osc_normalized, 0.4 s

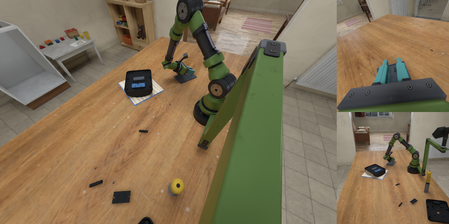R 227 -284 46, -54 -71 -46, -79 61 -1, 23. Camera 16 436 537, 29 -51 -81, -87 -49 0

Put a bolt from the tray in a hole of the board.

[-0.008, -0.010, -0.050, 0.003, 0.013, 0.013, 0.51]
